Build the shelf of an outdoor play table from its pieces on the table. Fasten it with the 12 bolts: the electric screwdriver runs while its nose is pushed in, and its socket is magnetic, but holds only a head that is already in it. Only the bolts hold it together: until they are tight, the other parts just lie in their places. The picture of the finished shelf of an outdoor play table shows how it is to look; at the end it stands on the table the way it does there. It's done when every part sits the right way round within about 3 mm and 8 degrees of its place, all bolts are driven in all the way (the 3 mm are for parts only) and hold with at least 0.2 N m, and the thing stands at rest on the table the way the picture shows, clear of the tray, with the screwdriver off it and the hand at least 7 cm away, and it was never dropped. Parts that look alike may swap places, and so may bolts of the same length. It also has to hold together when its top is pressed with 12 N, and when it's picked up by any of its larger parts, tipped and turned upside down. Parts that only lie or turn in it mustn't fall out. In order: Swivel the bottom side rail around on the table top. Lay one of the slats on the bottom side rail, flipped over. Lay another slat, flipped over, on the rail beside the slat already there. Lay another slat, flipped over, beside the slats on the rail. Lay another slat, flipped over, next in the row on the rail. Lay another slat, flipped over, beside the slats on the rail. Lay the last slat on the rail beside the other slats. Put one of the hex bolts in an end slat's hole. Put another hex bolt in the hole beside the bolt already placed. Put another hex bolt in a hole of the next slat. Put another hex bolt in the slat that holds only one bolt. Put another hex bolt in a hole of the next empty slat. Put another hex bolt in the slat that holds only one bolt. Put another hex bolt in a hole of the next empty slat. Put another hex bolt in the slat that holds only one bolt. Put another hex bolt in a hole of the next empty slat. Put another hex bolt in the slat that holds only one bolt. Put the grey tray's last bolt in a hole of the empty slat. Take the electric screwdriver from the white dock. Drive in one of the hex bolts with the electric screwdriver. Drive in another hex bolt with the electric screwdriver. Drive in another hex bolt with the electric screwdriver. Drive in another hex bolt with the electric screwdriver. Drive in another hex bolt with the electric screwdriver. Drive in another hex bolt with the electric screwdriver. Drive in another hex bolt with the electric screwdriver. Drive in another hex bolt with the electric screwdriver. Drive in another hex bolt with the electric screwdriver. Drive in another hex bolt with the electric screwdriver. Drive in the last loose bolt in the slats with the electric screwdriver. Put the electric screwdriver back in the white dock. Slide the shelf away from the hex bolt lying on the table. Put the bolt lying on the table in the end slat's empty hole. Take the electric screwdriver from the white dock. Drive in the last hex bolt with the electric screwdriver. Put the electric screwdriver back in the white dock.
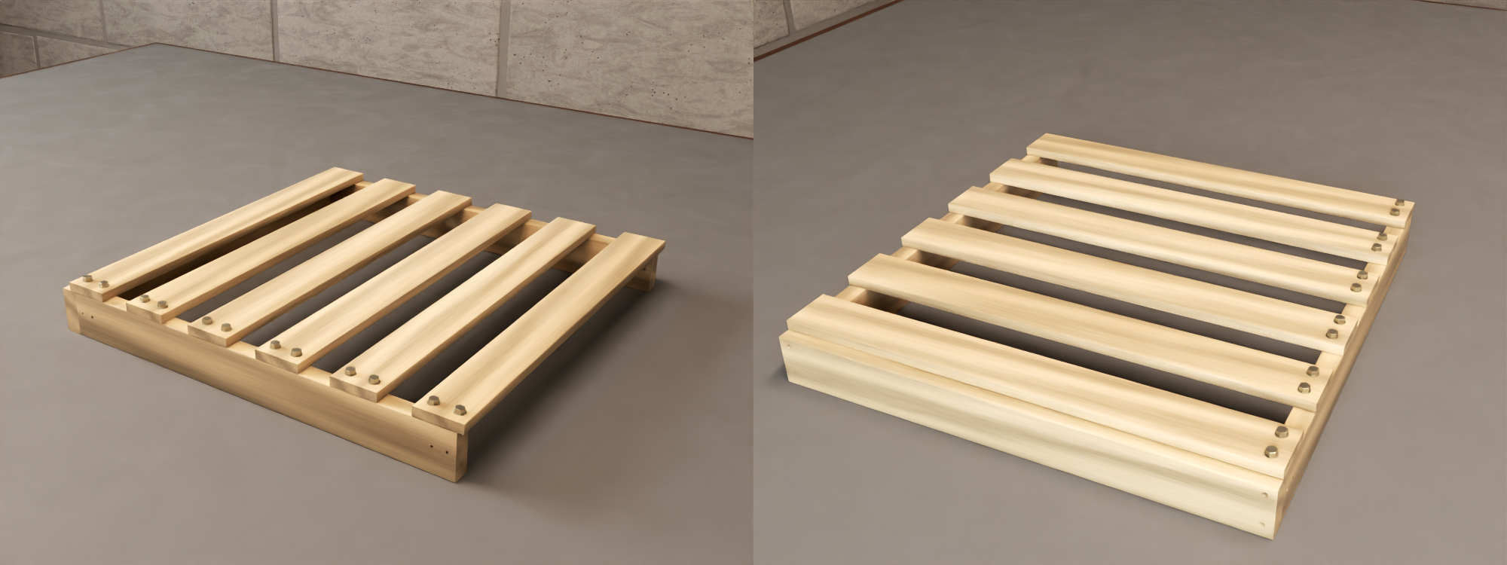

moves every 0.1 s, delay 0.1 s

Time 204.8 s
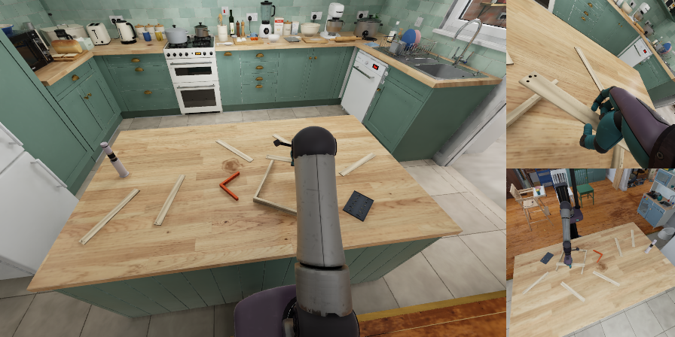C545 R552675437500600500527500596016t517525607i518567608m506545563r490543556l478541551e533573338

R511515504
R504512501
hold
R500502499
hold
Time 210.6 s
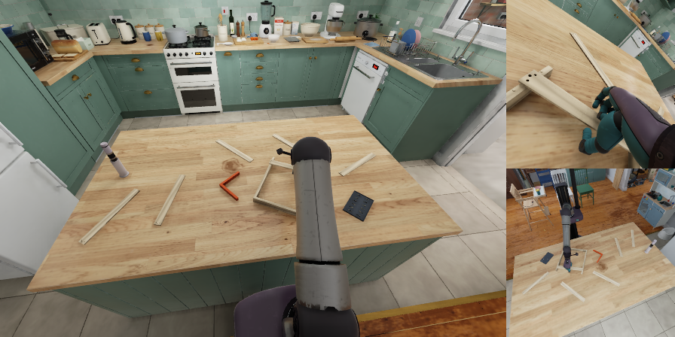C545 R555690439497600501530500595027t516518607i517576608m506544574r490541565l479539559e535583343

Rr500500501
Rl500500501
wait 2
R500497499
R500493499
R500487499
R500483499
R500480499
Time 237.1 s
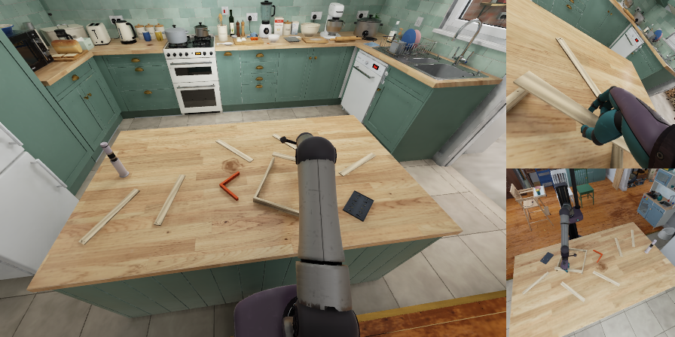C545 R560679445500600500536500593016t515526624i515569625m507545564r490543557l478541552e538582343

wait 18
R500500499
R500502499
R500506498
R500509497
R500511497
R500512498
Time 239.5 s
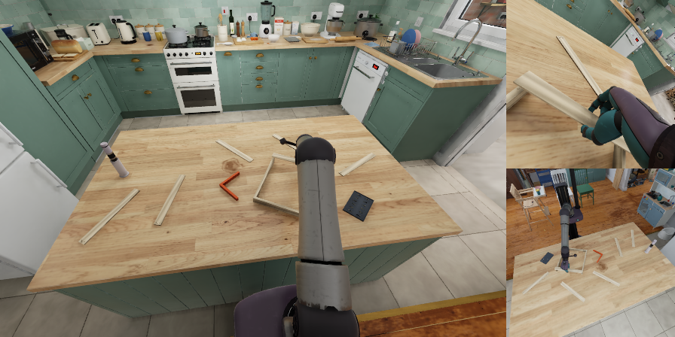C545 R560681445500600500536500593016t515526624i515569625m507545564r490543557l478541552e538583344

R500511499
R500509499
R500505499
R500503499
hold
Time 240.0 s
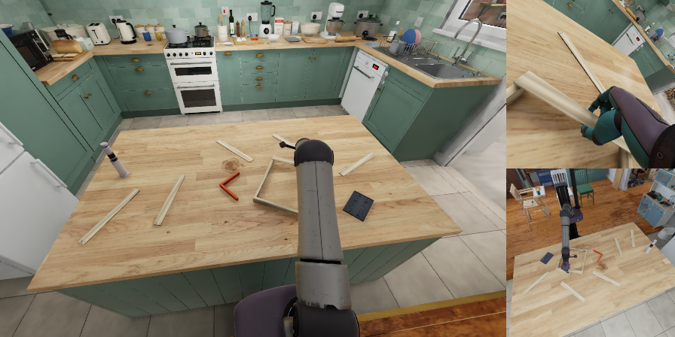C545 R560686444500600500536500593016t515526624i515569625m507545564r490543557l478541552e538586345

hold
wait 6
Rt501508499
hold
hold
Rt501508498
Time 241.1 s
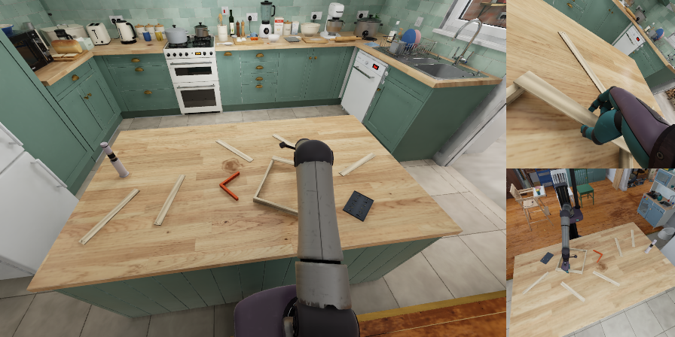C545 R560686445500600500536500593016t515526625i515569625m507545564r490543557l478541552e538586345

hold
hold
hold
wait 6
R500500499500501500500
hold
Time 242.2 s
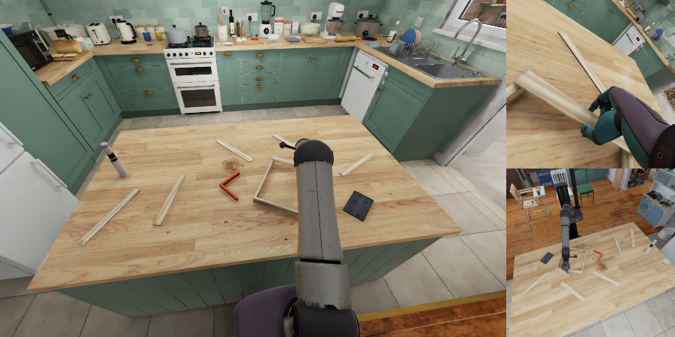C545 R560686445500600500536500593016t515526624i515569625m507545564r490543557l478541552e538586345

R500501499
hold
R500501500
R500501500
R500501500
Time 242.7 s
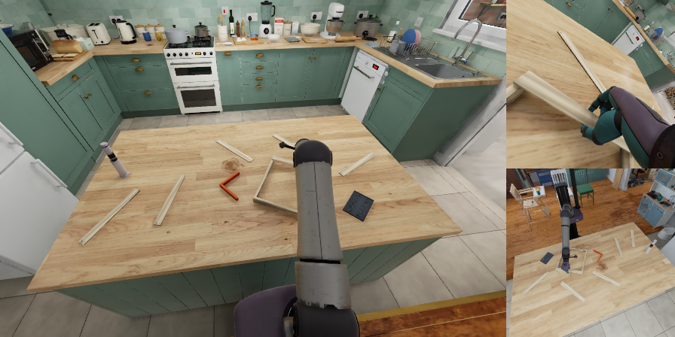C545 R560687445500600500536500593016t515526624i515569625m507545564r490543557l478541552e538587345

R501500500
R501500499
R501500498i501493499
R500500497
R500500497
R499500497
R499500497
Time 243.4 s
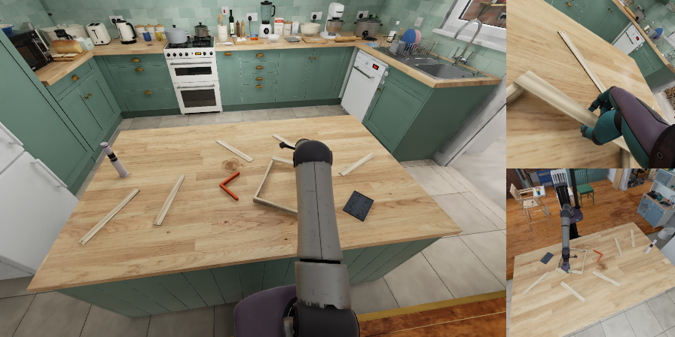C545 R560687445500600500536500593015t516527624i515570626m507545564r490543557l478541552e538586345

R499500498i501491498
R499500499t500506499
hold
R500500500
hold
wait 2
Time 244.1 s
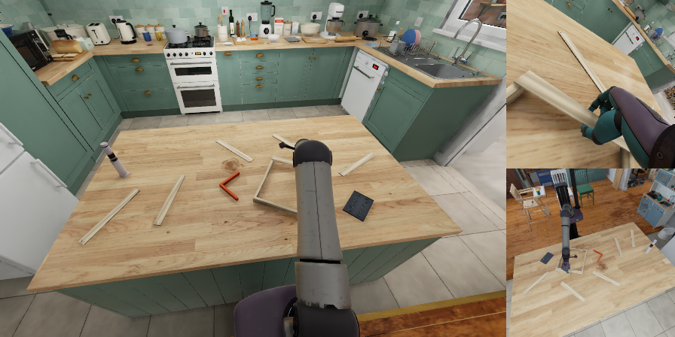C545 R560687445500600500536500593016t515527624i515570626m507545564r490543557l478541552e538587345

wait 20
Rt501506499i501493499
Rt500502500i500497500
Rt500499500i500501500
Rt500497500i500503500
R501500499t500495500i500505500
hold
Rt500496500i500501500m500499503r500499502l500499502
Rm500500506r500500504l500500503
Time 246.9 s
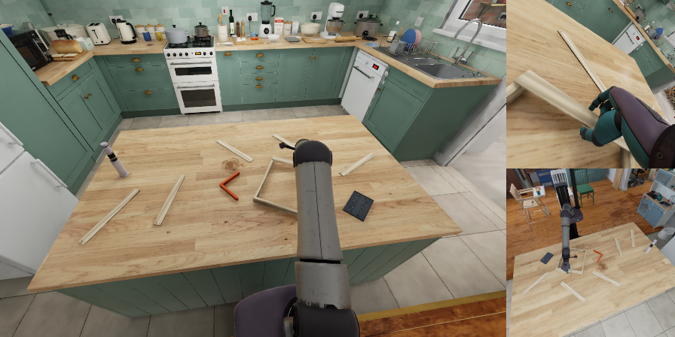C545 R560687445500600500536500593023t515521624i515575626m507544564r490542557l478541552e538587345

Rt500498500m500499507r500500504l501498505
Rm500500506r500499503l500500503
Rm500500504r500499502l500500502
Rm500500503r500500502l500500502
Rr500500502
Rr500500502
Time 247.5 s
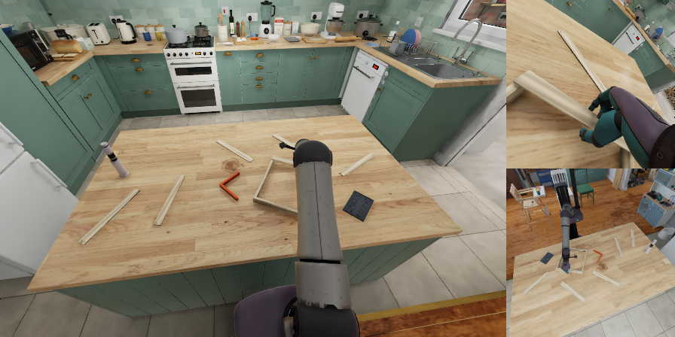C545 R560687445500600500536500593024t515520624i515574626m507543574r490542563l478540558e538587345

Rr500500502l500500501
R500498499r500500502
R500496499r500499501l500499501
R500491499r500499501l501499501
R500484499
R500479499
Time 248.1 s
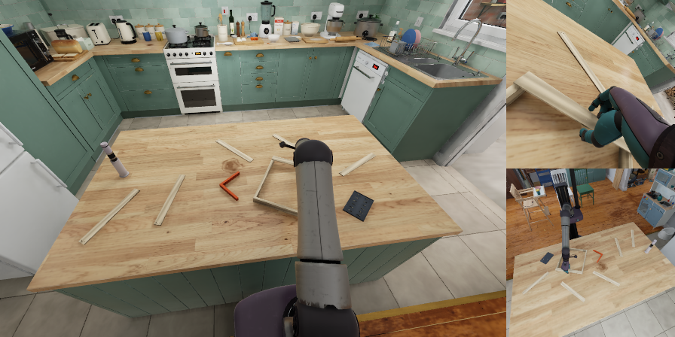C545 R560685445500600500536500593024t515520624i515574626m507543574r490541566l479539559e538586345

R500476499
R500478499
R500482500
R500489499
R500494499
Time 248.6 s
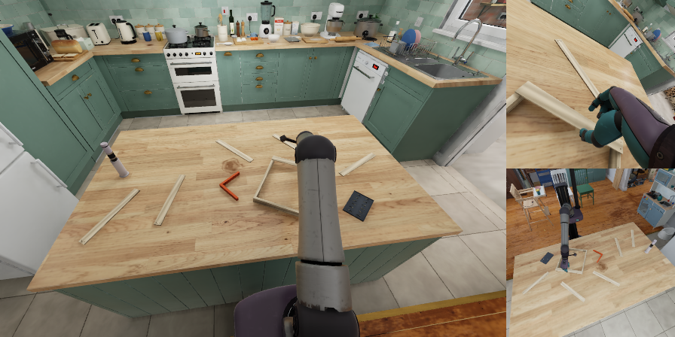C545 R560676445500600500536500593024t515520624i515574626m507543574r490541566l479539560e538581343

hold
hold
hold
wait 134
B500504500
B501515500
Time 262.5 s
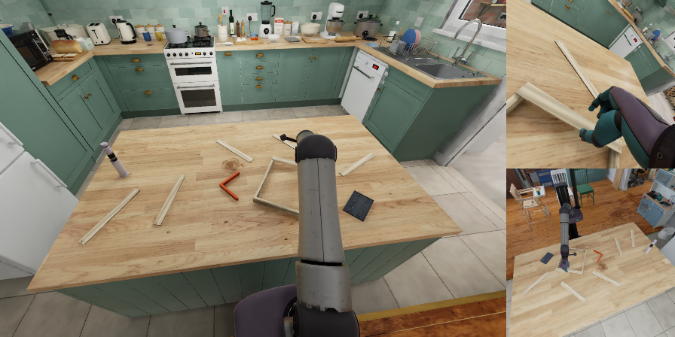C545 R560676445500600500536500593024t515520624i515574626m507543574r490541566l479539560e538580342

B503530500
B504545500
B505554501
B505557501
B504554500
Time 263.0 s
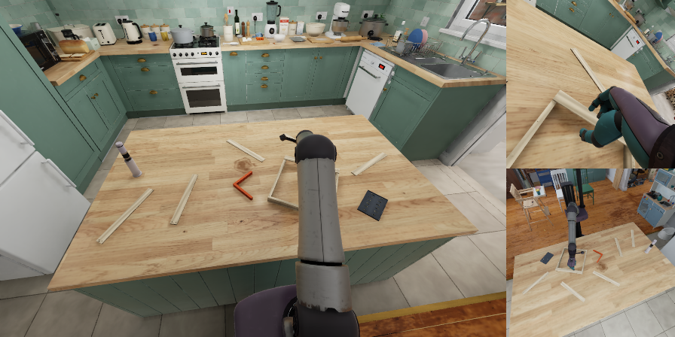C545 R553676446500600500537500593024t515520624i515574626m507543574r490541566l479539560e530580344

B504545500
B503533500
B501517500
R503500500500500500500
hold
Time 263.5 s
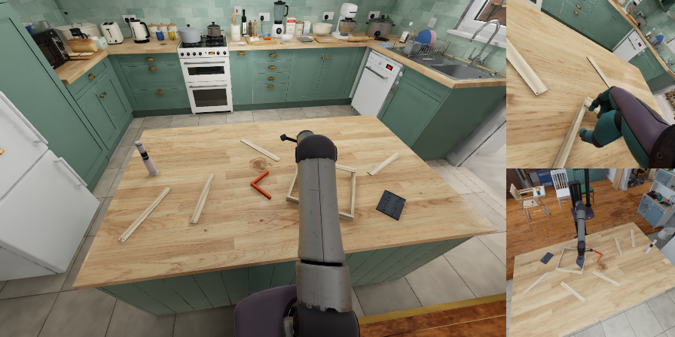C545 R564674444500600500537500593024t515520624i515574626m507543574r490541566l479539560e541579342

hold
R498499499
hold
hold
hold
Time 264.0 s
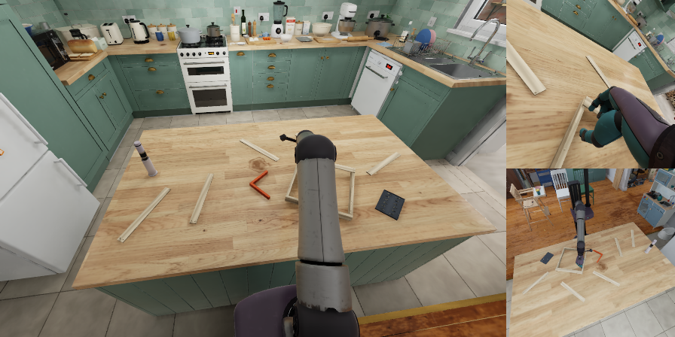C545 R563674444500600500537500593024t515520624i515574626m507543574r490541566l479539560e539579342

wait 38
Rt500499500i500501500
Rt500494501i499507501
Rt500484501i499518501
Rt500475500i500526499
Rt500475498i501523497
hold
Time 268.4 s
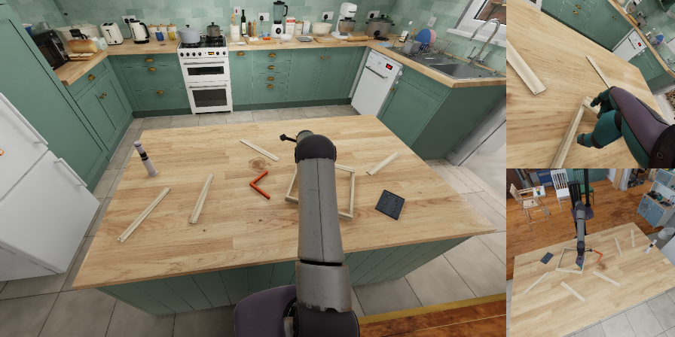C545 R563674444500600500537500593049t515504626i514593627m507543574r490541566l479539560e539579342

hold
hold
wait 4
R498499498500499500500t501513501i500491502
R493499496500497500500t501516500i500489501
R485499493500494500500t500514498i500487501
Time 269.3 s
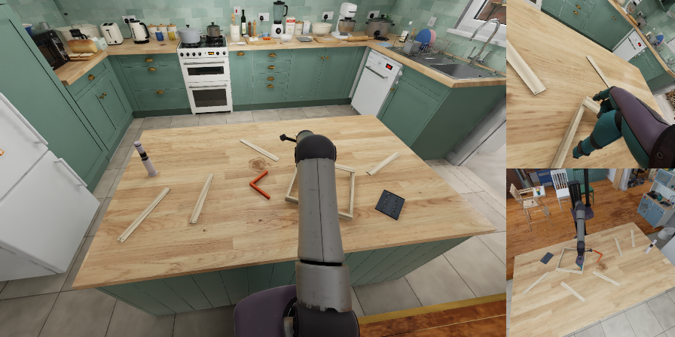C545 R562674444500600500537500593061t515496624i515600625m507543574r490541566l479539560e539578342

R474499488500489500500t500509493i500488493
R463500484500485500500t500511485i500487486
R456500481500481500500t501510485i501488483
R451500480500479500500t500505495i500495495
R448500479500478501500t500510495i501491496m500500498r500500499l500500498
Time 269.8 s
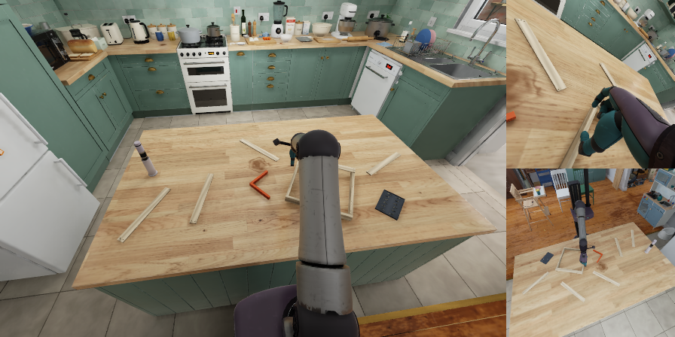C545 R548675438501600500517500599031t516515609i516578610m507543574r490541566l479539560e539571338

R447500479500478501500t501518493i502485492m500500497r500500497l500500497
R447500478500478501500t502524489i504479486m500500497
R448500479500478500500t500495500i499505500m499500502r500500502l500500502
R448501478500478500500t499486503i498513505m499500502r500500502l500500502
R449501479500478501500t499484504m500500502r500500502
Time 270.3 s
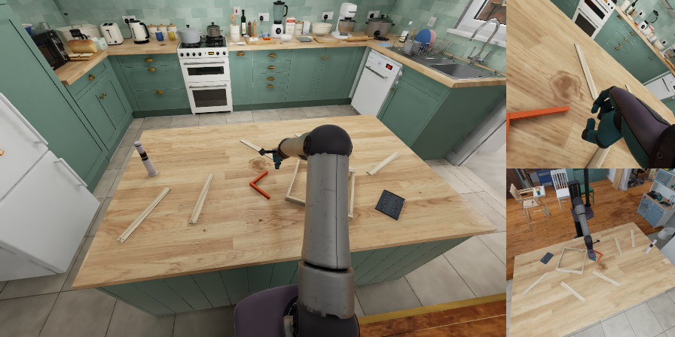C545 R527675430501600500486500599004t517534602i519562602m506543572r490540564l479539557e542567335

R449500478500478501500m500500501l500500501
R449500478500478501500
R449500478500478500500
R449499479500478500500
R449498479500478500500
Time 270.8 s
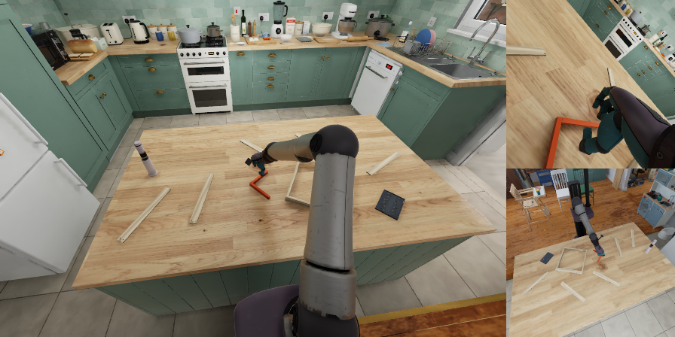C545 R504675421501600500454500589026t516518606i516576607m506543574r490540566l479539560e546567335

R449499478499478501500
R449500478499478501500
R449500479499478501500
R449500479500478501500
R449500479500479501500
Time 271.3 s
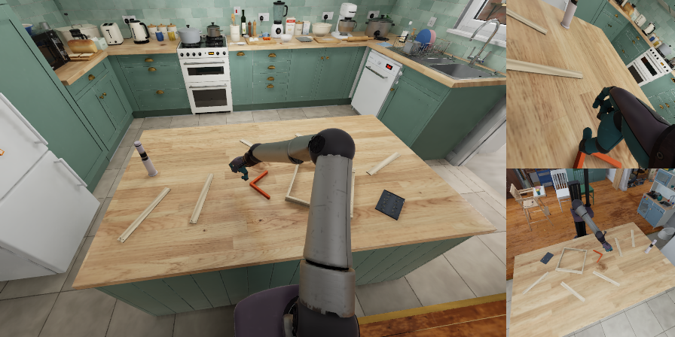C545 R479676411501600500425501566026t516518606i516576607m506543574r490540566l479539560e545573338

R449500478500479500500
R449500478500478500500
R449500478500478500500
R450500479500478501500
R452501479500479501500
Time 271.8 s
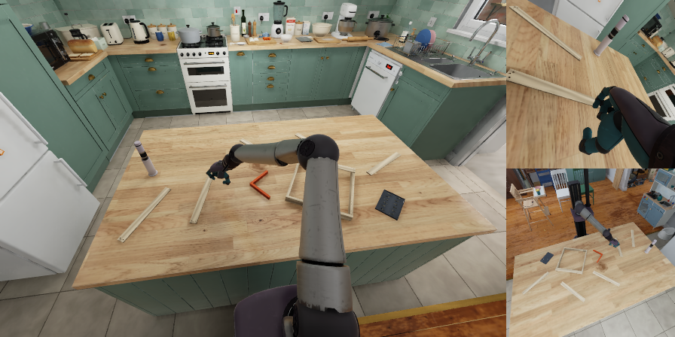C545 R458676403501600500408501540026t516518606i516576607m506543574r490540566l479539560e540579342

R456504481500481501500
R465508485500485500500
R475512490500490500500
R487512494
R495510496500498501500
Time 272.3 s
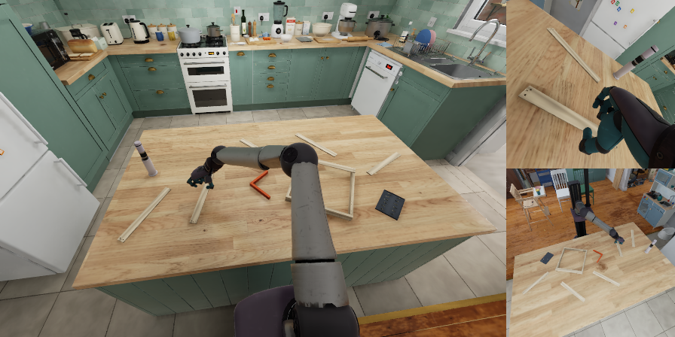C545 R440679396501600500401501515026t516518606i516576607m506543574r490540566l479539560e531589346

hold
hold
hold
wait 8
R501502500
R501506500
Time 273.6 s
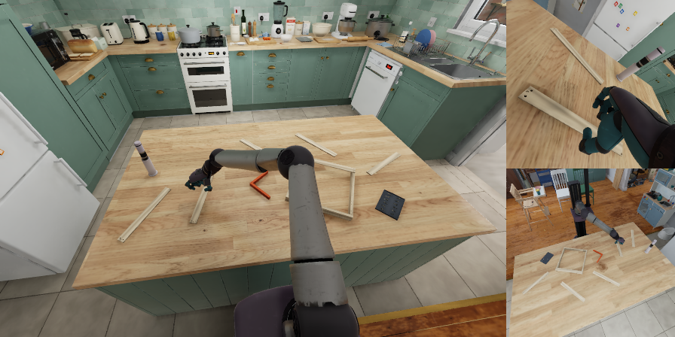C545 R439681395500600500401500513026t516518606i516576607m506543574r490540566l479539560e530591347

R501513499
R501518499500499500500
R501523499
R501525499
R501522499
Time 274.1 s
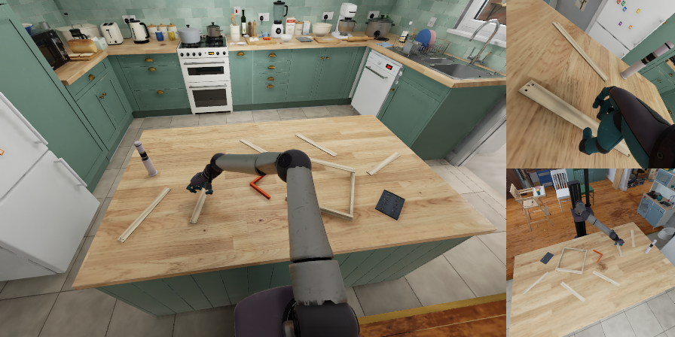C545 R439690395500600500401500512026t516518606i516576607m506543574r490540566l479539560e529597348

R501518499
R501513499
R501510499
R501506499
R501504499
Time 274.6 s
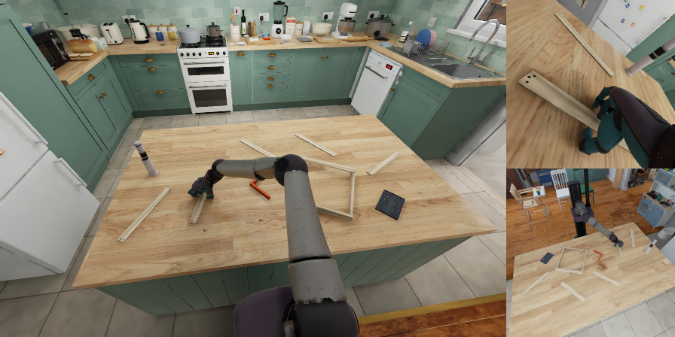C545 R439696395500600500401500512026t516518606i516576607m506543574r490540566l479539560e528601349

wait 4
Ri499501501
hold
hold
R502500499
R502499499t500500501
Ri499501502
hold
hold
hold
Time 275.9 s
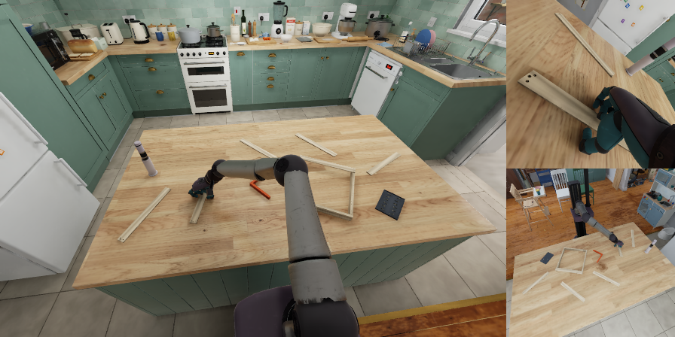C545 R439696395500600500401500512027t516518607i516576608m506543574r490540566l479539560e529601349

Rt500500499
Rt500502499i500498500
Rt501505500i501495500
hold
Rt501503500i501495500
Ri500495500
Rt500501500i501495500
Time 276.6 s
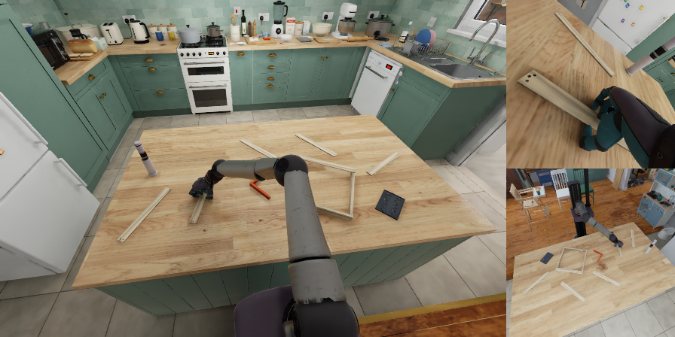C545 R439696395500600500401500512019t517523607i517570608m506543574r490540566l479539560e529601349

Rt499496500i500495500
Rt499500500i500499500
Rt500505498i500496498m500500498r500500499l500500498
Rt501510497i502493496m500500497r500500497l501500497
Rt501511497i502491496m500500497
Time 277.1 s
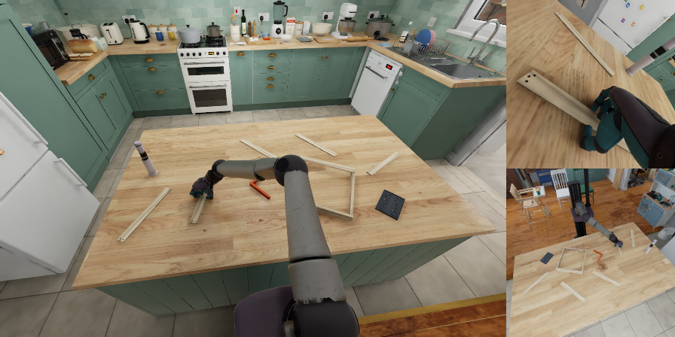C545 R439697395500600500401500512017t517523606i517567607m506543573r490540565l479539559e529601349

Rm500500497r500500497l501501497
Rt500511497i501489496m500500497r500500497
Rm500500497l500500498
Rm500500497r500500497l500500498
Ri502488495m500500497l500500498
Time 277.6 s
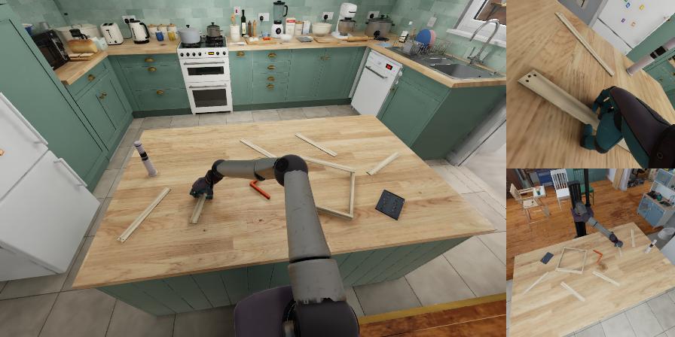C545 R439696395500600500401500512016t517524607i517567608m506543568r490540560l479540555e528601349

Rm500500497r500501497l500501498
Rm500500497l500501498
Rt501511496m500501498r500501498
Rm500501498r500501498l500501499
Rl500501499
Rr499501499
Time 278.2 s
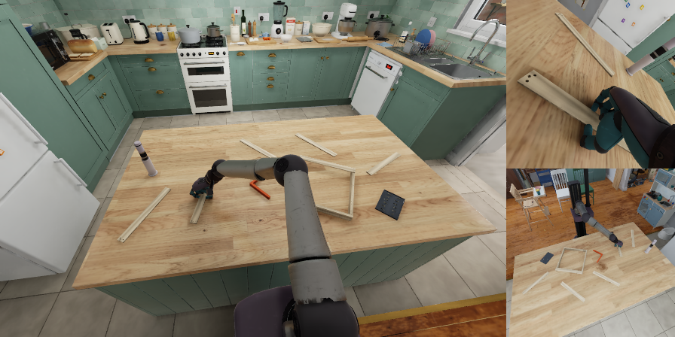C545 R439696395500600500401500512016t517524607i517567608m506545563r490542556l478541551e528601349

Rr499502499
hold
R500499500
R500496500
R501490499
R501480499
R502472499
R506467501501502500500e508480496
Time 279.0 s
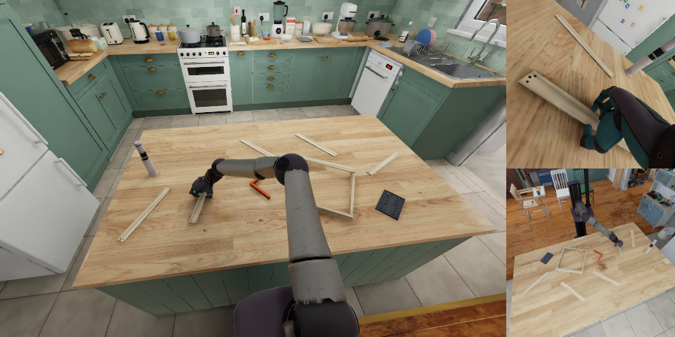C545 R439692395500600500401500512016t517524607i517567608m506545563r490543556l478542551e529597348

R513468502500504500500
R526474505500508500500
R539481508500513500500
R550488510500516500500
R556492511500519500500
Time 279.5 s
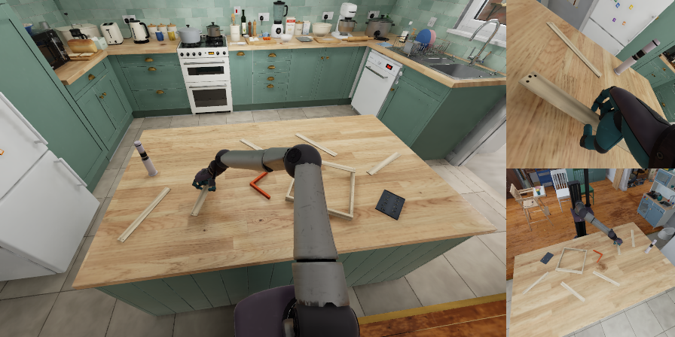C545 R446682397500600500402500521016t517524607i517567608m506545563r490543556l478542551e536588346

R560494512500520500500
R561495512500520500500t500511495
R561495512500520500500
R561495513500520500500
R560495513500520499500
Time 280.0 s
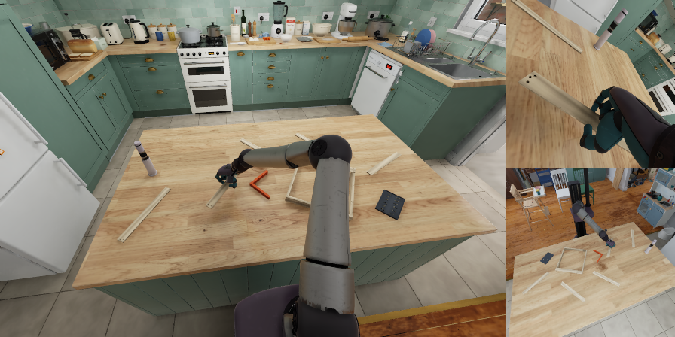C545 R475679403500600500414500552016t517524607i517567608m506545563r490543556l478542551e551575338

R561495512500520499500
R561495512500520500500
R561495512500520500500
R561495513500520500500
R561495513500520499500
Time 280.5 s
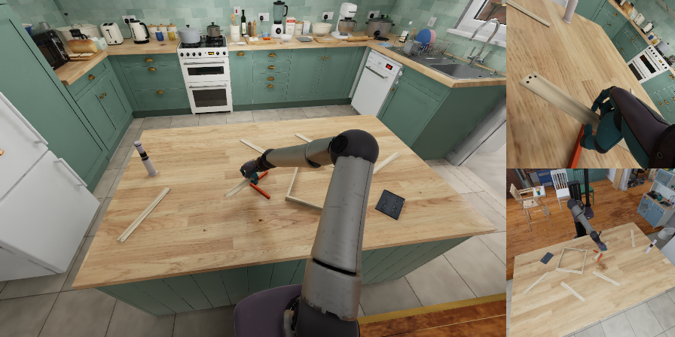C545 R502677409500600500434500575016t517524607i517567608m506545563r490543556l478542551e559568332

R562496512500521500500
R561495512500520500500
R561495512500520500500
R560495512500520499500
R561495512500521499500
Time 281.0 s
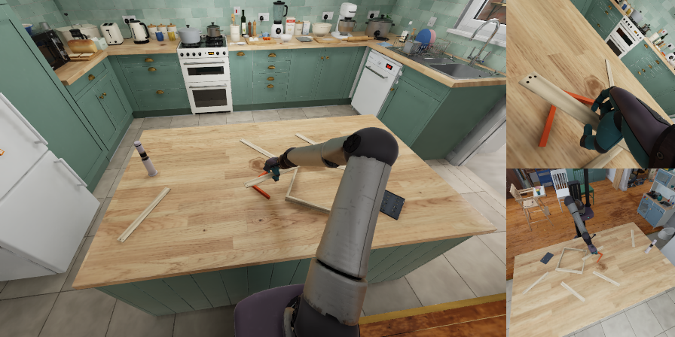C545 R529675414500600500461500592016t517524607i517567608m506545563r490543556l478542551e562564327

R561495512500520499500
R560495512500520500500
R560494512500520500500
R559495512500521500500
R559495512500520499500
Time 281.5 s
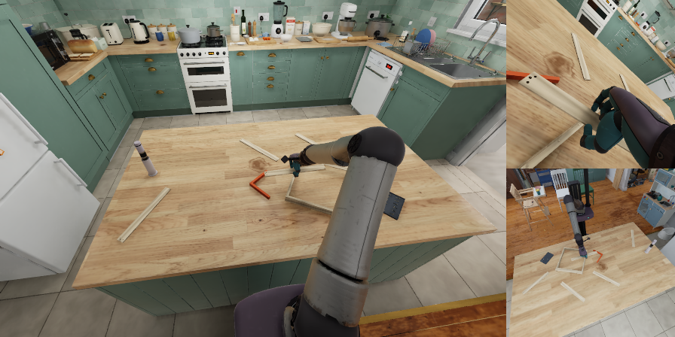C545 R555673420500600499491501600016t517524607i517567608m506545563r490543556l478542551e563563327

R559496512501520499500
R559496512501520499500
R556498511500519499500
R551501510500517499500
R539508507500513499500
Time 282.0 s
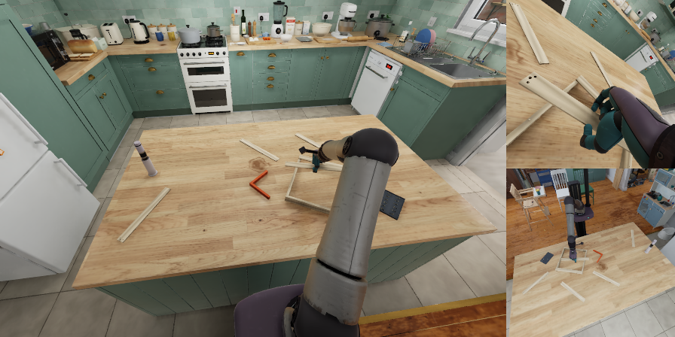C545 R579672425500600499519501598016t517524607i517567608m506545563r490543556l478542551e562566329

R527513504500509500500
R514515502500505500500
R506512500
R501507499
hold
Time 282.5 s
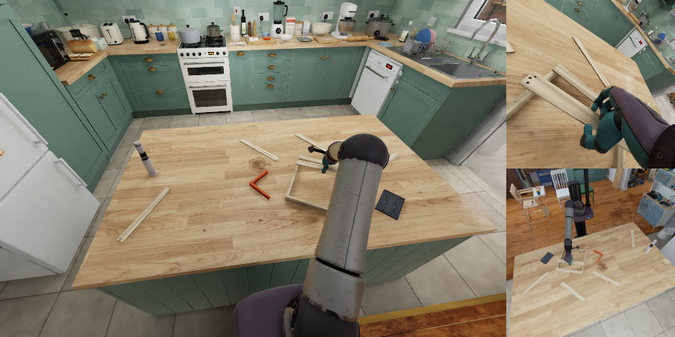C545 R587677429500600499532501595016t517524607i517567608m506545563r490543556l478542551e559572335

hold
hold
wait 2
R500499499501500500500
hold
hold
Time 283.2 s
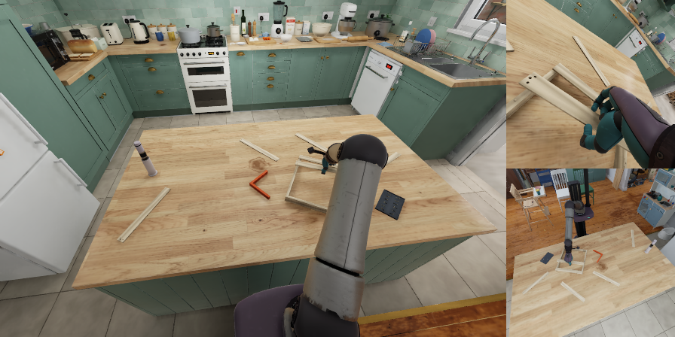C545 R591678427500600500532500595016t517524607i517567608m506545563r490543556l478542551e562573333

hold
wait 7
Rt499511495
hold
hold
hold
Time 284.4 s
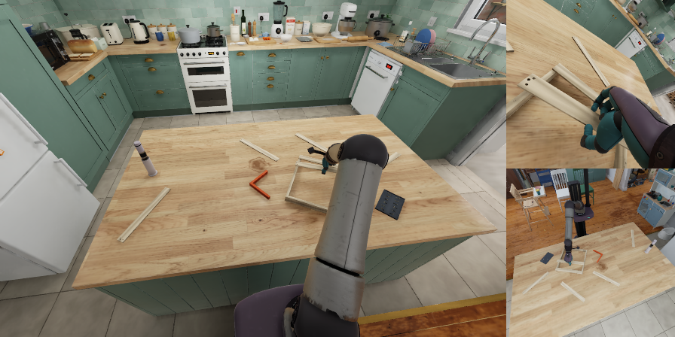C545 R591678427500600500532500595016t516525607i517567608m506545563r490543556l478542551e562573333

hold
hold
Rt501510495
hold
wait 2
R499500499
